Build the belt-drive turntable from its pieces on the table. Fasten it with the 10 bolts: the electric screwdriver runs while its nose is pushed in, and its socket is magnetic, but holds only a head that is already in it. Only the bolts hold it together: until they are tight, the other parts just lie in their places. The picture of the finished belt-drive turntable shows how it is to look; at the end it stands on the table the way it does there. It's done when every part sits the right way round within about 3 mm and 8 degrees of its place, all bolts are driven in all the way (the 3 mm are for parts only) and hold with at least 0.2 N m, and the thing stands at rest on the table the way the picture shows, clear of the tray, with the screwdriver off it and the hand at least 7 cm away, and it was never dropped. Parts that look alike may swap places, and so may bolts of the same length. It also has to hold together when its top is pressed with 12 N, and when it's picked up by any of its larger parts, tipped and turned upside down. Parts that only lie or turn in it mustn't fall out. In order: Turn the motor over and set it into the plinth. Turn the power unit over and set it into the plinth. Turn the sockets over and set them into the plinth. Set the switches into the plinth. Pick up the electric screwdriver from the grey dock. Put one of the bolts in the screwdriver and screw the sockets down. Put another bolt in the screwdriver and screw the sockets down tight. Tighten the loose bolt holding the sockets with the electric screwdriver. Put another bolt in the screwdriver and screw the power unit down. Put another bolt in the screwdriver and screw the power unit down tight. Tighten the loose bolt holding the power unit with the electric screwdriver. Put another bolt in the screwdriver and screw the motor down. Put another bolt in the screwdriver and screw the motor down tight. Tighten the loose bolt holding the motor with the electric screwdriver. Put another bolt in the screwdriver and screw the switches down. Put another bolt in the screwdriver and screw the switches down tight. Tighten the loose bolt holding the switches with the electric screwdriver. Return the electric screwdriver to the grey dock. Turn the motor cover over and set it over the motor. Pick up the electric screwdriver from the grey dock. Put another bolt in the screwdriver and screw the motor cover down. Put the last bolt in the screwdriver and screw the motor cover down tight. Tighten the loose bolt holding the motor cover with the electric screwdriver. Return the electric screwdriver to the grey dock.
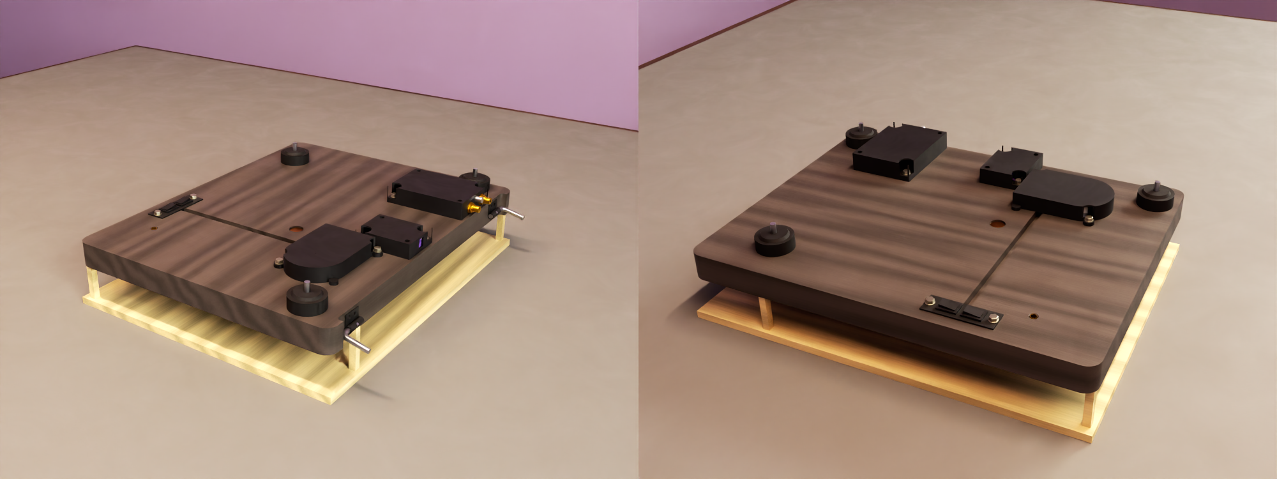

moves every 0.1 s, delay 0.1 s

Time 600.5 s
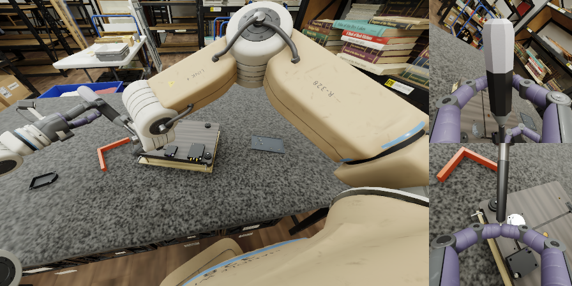C546 R435594339452569554557478579000t500494630i500506631e516517318 L410564350547505588560425472025t500521645i500479646e400581247 E471546

R502498499495495502500
R502498500495495503500
R501498500495495503500
R501498500495494502500
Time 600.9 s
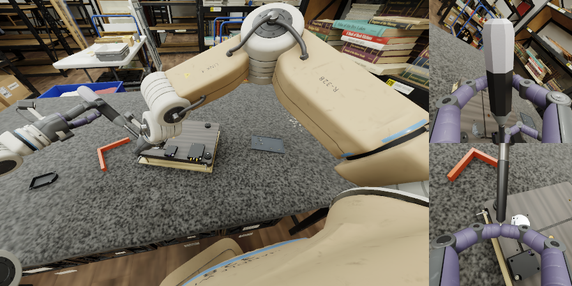C546 R435594339446571546552485584000t500494630i500506631e522518323 L410564350547505588560425472025t500521645i500479646e400581247 E471546

R501498500495494502500
R502498500495495502500
R502498500495495503500
R501499499495495503500
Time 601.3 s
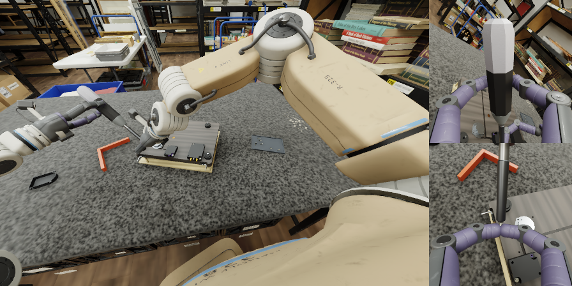C546 R435594339441572536545493589000t500494630i500506631e528519326 L410564350547505588560425472025t500521645i500479646e400581247 E471546

R501499499495495502500
R501498500495495502500
R501498500495495502500
R501498500495495502500
